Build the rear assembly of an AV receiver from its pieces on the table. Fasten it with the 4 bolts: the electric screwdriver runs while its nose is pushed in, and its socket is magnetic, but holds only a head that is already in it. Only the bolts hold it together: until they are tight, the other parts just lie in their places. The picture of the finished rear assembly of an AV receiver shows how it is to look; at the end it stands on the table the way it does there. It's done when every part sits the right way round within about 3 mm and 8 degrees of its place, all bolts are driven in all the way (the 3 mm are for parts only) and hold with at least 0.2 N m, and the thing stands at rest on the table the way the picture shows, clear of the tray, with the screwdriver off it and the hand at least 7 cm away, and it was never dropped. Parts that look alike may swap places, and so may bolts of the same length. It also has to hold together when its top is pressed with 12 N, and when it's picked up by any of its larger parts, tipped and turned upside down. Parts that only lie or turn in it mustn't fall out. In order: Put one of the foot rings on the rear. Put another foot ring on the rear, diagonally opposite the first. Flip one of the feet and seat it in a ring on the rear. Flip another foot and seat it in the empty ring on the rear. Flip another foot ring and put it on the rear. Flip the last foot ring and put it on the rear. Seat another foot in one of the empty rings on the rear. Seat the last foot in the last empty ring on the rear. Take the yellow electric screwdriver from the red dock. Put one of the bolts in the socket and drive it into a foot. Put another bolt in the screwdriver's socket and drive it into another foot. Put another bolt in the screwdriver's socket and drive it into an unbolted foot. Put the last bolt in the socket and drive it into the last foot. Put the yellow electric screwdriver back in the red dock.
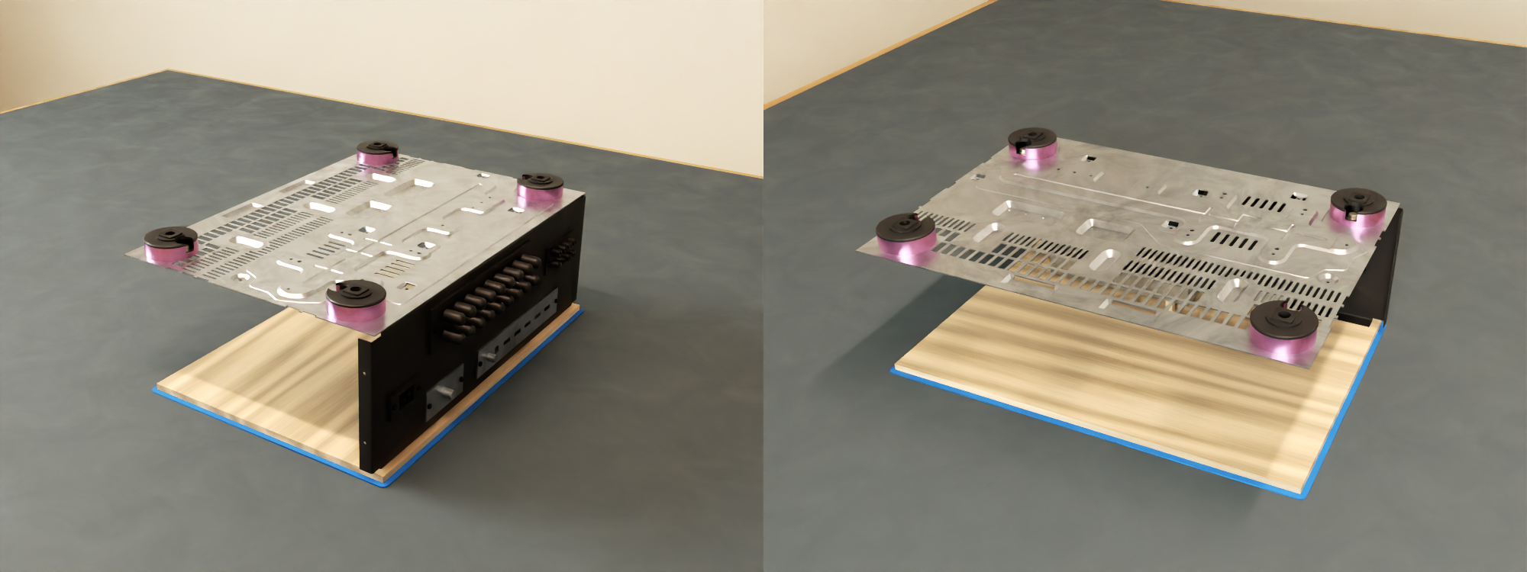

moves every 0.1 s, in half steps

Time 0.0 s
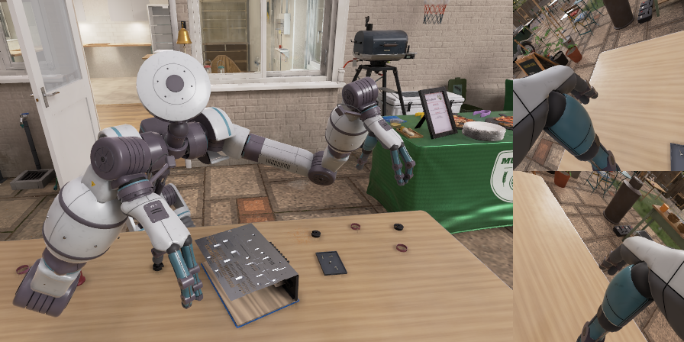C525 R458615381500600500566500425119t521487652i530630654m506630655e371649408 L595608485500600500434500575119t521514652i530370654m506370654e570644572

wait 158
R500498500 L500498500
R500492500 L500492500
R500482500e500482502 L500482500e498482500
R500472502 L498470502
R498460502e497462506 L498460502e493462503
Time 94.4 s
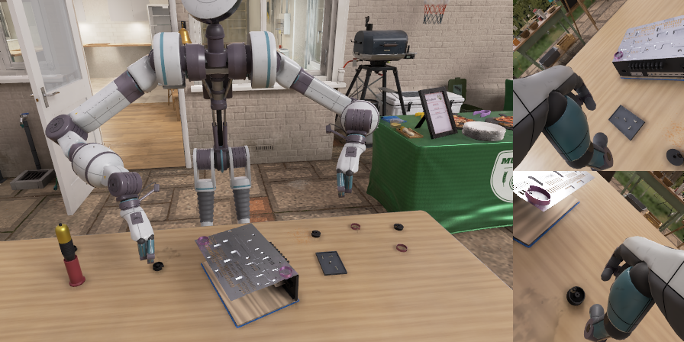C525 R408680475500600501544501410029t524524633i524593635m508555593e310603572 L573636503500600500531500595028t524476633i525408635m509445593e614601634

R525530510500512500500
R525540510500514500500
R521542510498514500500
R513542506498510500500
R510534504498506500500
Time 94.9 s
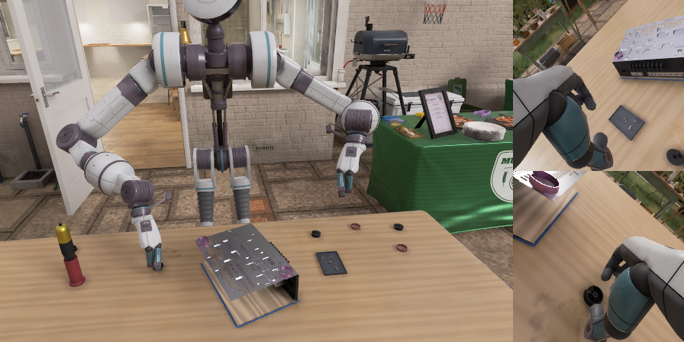C525 R413689477500600500534500406029t524524633i524593635m508555593e316613575 L573636503500600500531500595028t524476633i525408635m509445593e614601634

R504524501
R502518500
R500510500
R500506500
hold
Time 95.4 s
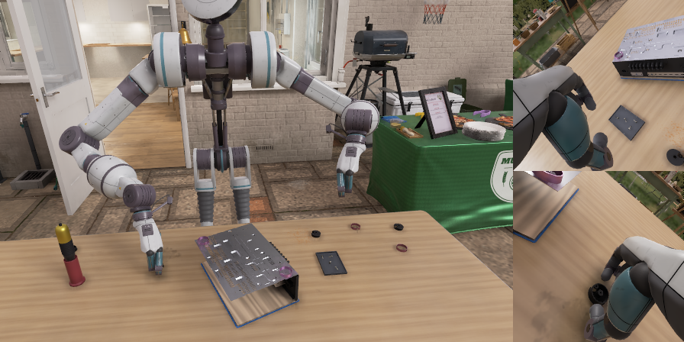C525 R414693477500600500533500406029t524524633i524593635m508555593e318616576 L573636503500600500531500595028t524476633i525408635m509445593e614601634

hold
Ri500499500
Rt501504500i501496500
Rt501507500i501493500
Rt500510500i501490500
Rt500506500i500497500
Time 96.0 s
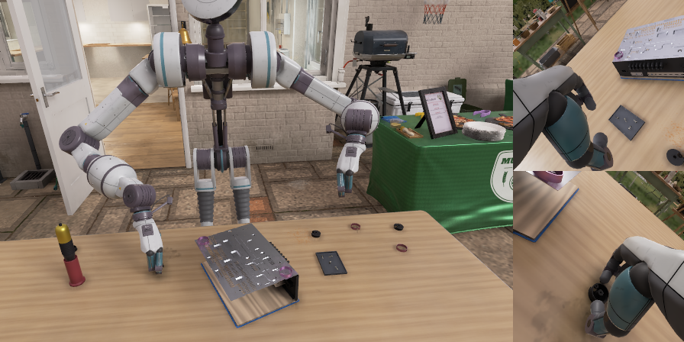C525 R414693477500600500534500406017t524531633i525584635m508555593e318616576 L573636503500600500531500595028t524476633i525408635m509445593e614601634

Rt500500499i500499499m500500499
Rt500500499i500499499m500500496
Rt500501499i500497499
Rt500503499m500500496
Rt500504499i500496499m500500496
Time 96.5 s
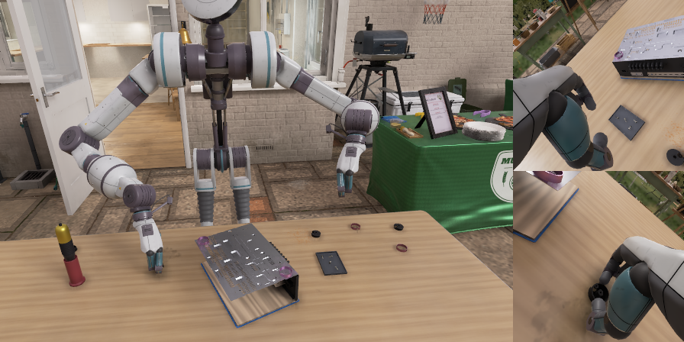C525 R414693477500600500534500406015t524533632i526583634m508555588e318616576 L573636503500600500531500595028t524476633i525408635m509445593e614601634

Rt500502500i500498500m500500496
Ri500497500
Rt500503500
Rt501504499i501496499m500500498
Rt501505499i501495499
Ri501494498m500500497
Rt501506498m500501497
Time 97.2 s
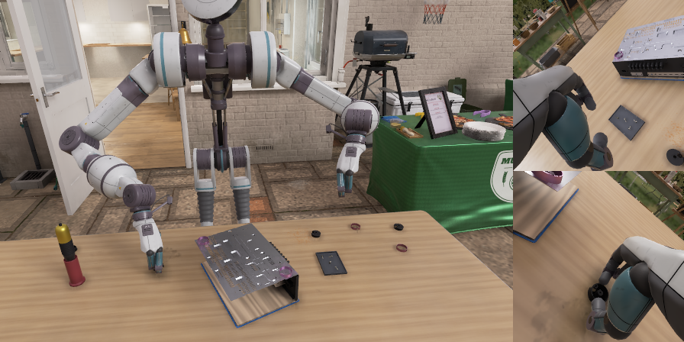C525 R414692477500600500534500406014t524534633i526582635m509555583e318616576 L573636503500600500531500595028t524476633i525408635m509445593e614601634

Rt501507498i501493498
R500500500t500507498m500501498
R500496500m500500498
R500488500
R500476500498498498500
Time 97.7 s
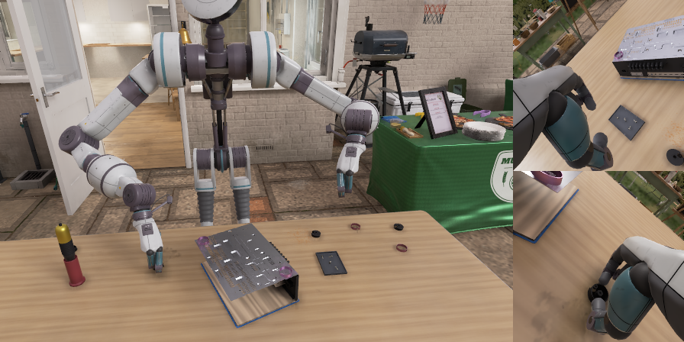C525 R414692478500600500534500406014t524534633i526582635m509556580e318616575 L573636503500600500531500595028t524476633i525408635m509445593e614601634

R500466500497498493500
R502458502496496489500
R504452503494494487500
R504448501493494484500
R504448503493494483500
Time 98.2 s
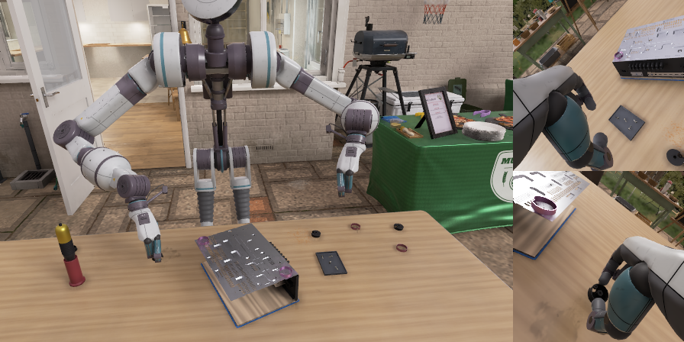C525 R415681478509599496537493407014t524534633i526582635m509555579e313610577 L573635503500600500531500595028t524476633i525408635m509445593e614601634

R504450503495494483500
R506448503495494483500
R506448503495494483500
R505452505495494483500
R504456503495494485500
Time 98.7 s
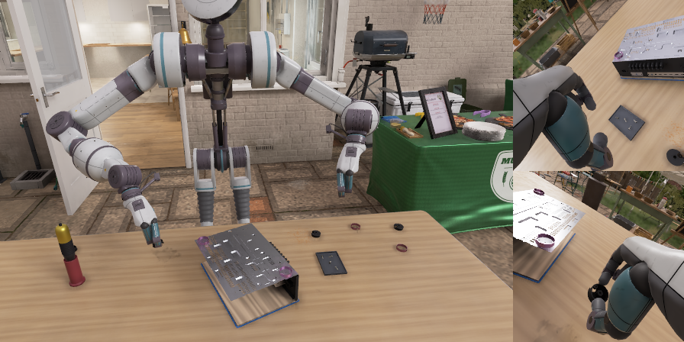C525 R416669478522597492539484410014t524534633i526582635m509555579e306601580 L573636503500600500531500595028t524476633i525408635m509445593e614601634

R504470501496494489500t501507497
R502480500497496491500
R502490500
Ri501493497
hold
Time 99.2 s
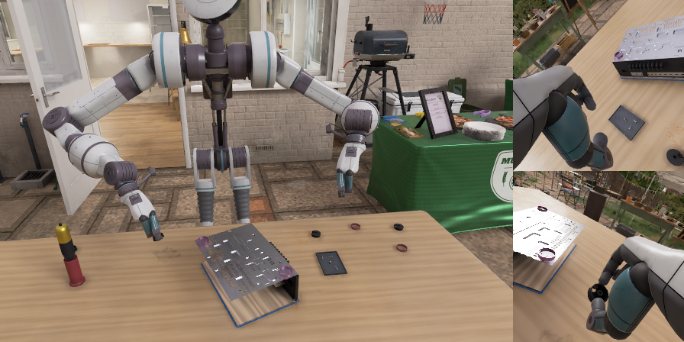C525 R418663478529595490541478411014t524534633i526582635m509555579e304598580 L573636503500600500531500595028t524476633i525408635m509445593e614601634

hold
hold
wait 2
Re508520514
Re516540527
Rt501507498e522554534
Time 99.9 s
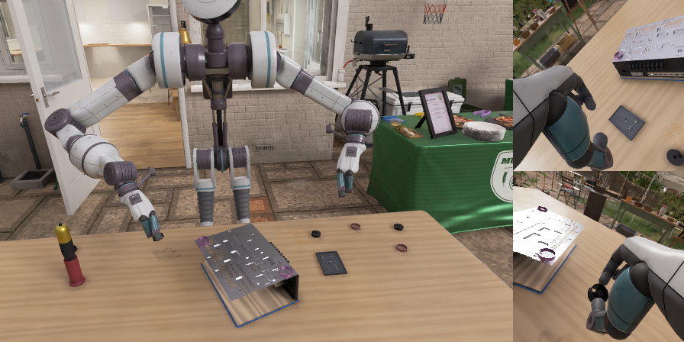C525 R417663478530595491541478411014t524534633i526582635m509555579e305601583 L573636503500600500531500595028t524476633i525408635m509445593e614601634

Re526556535
Re532558536
Re536560537
Re540564538
Re546566539
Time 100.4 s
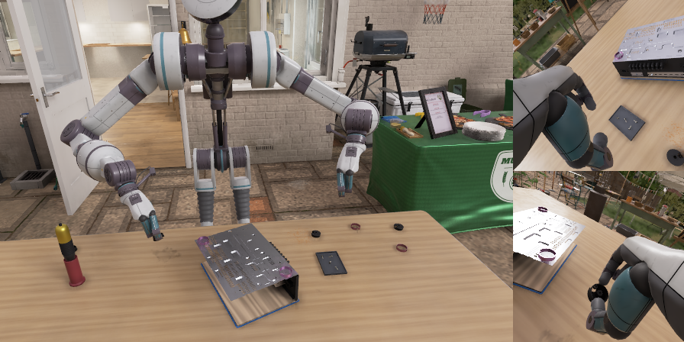C525 R418663478530595491541478411014t525534634i526582635m509555579e313615592 L573635503500600500531500595028t524476633i525408635m509445593e614601634

Re541554532
hold
hold
hold
hold
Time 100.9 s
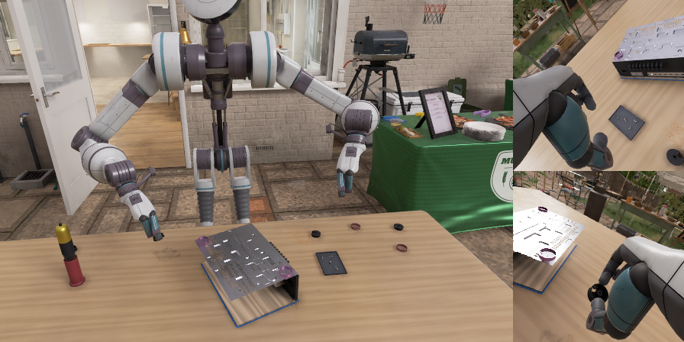C525 R418663478530595490541478411014t525534634i526582635m509555579e318622596 L573636503500600500531500595028t524476633i525408635m509445593e614601634

hold
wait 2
R500496500498500498500
R502490500
R502482500497498493500
R504472501498496489500
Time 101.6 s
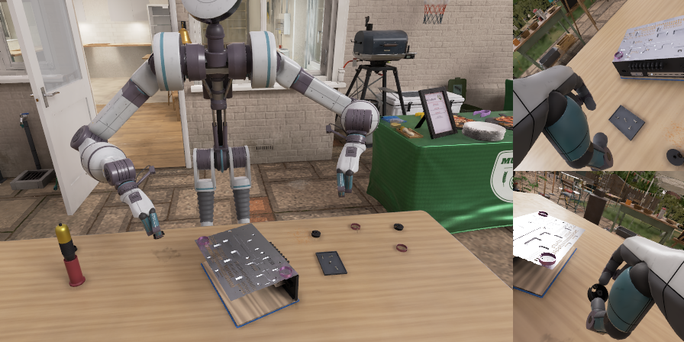C525 R418660478533594489541476412014t525534634i526582635m509555579e318622596 L573636503500600500531500595028t524476633i525408635m509445593e614601634

R504464501497494485500
R508460501495494485500t500507497
R508460503495494483500
R508460503495494483500
R508460501495494483500
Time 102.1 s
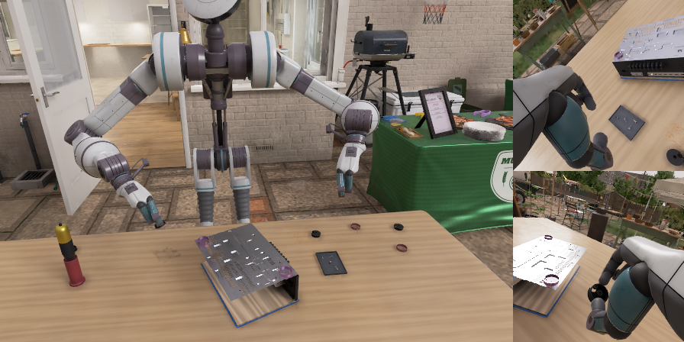C525 R421650479545588487541467415014t524534633i526582635m509555579e313616596 L573636503500600500531500595028t524476633i525408635m509445593e614601634

R510460502497494481500
R510460502497492481500
R512460502495492481500
R514462502495494483500e487482496
R515462505497494483500
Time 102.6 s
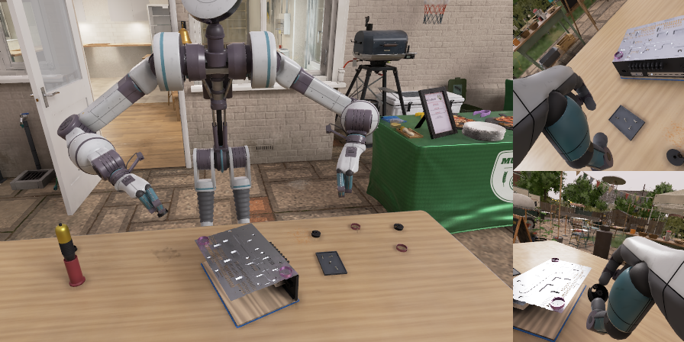C525 R424639479559580487540457419014t524534633i526582635m509555579e308609594 L573636503500600500531500595028t524476633i525408635m509445593e614601634

R515462505497494481500
R516460503497494481500
R518464503497492481500
R518464503497492483500e508510499
R520464503497494483500
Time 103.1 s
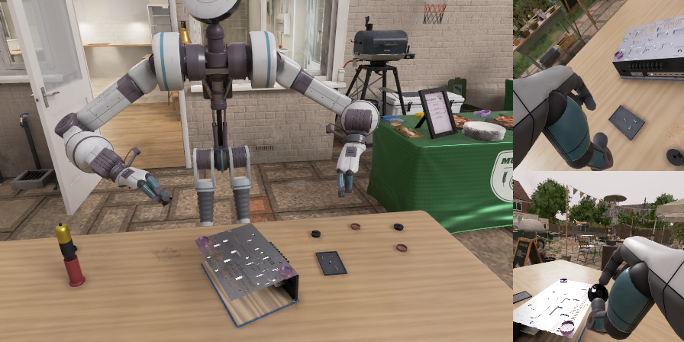C525 R429629480571570489538449423014t524534633i526582635m509555579e307607593 L573635503500600500531500595028t524476633i525408635m509445593e614601634

R521464506499494482500
R523466506499494482500
R522466504497494481500
R524468504497494483500
R526470505499494484500
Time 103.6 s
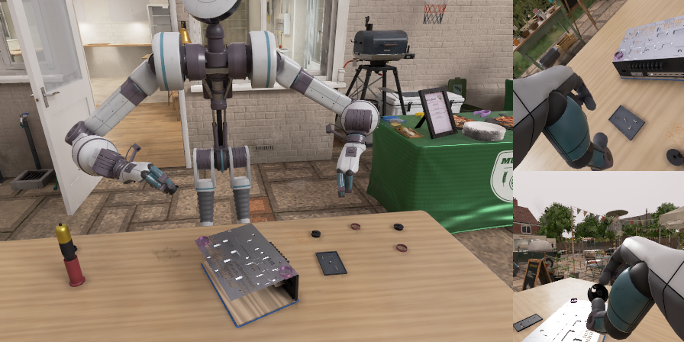C525 R435620482581559492534443426014t524534633i526582635m509555579e314617595 L573636503500600500531500595028t524476633i525408635m509445593e614601634

R528470505499492484500
R528472505499492482500
R528474505499494482500
R530476505499494482500
R532478506499494484500
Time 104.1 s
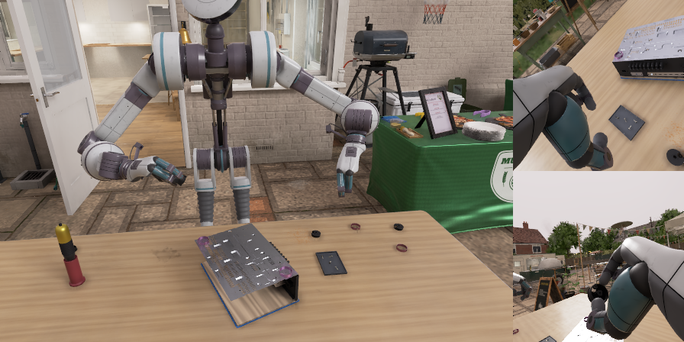C525 R442613483589546496529437428014t524534633i526582635m509555579e324628595 L573636503500600500531500595028t524476633i525408635m509445593e614601634

R533478506499494482500
R535480506499494482500
R535480506501494482500
R536482504501494484500
R536484504501494484500e546532494
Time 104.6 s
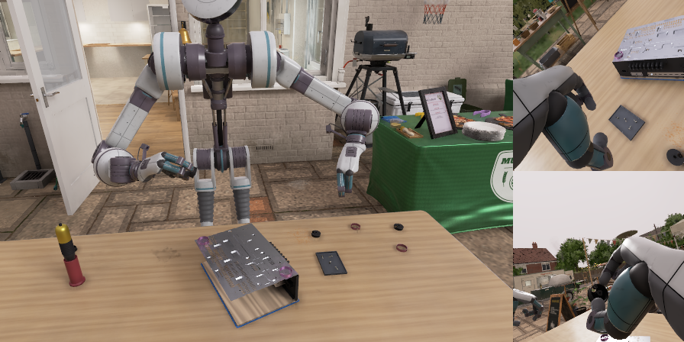C525 R451607485595532501523433429014t524534633i526582635m509555579e336638595 L573635503500600500531500595028t524476633i525408635m509445593e614601634

R537488507501494482500
R537490509501494482500
R539492509501494484500
R539492509499494484500
R539494507501494484500
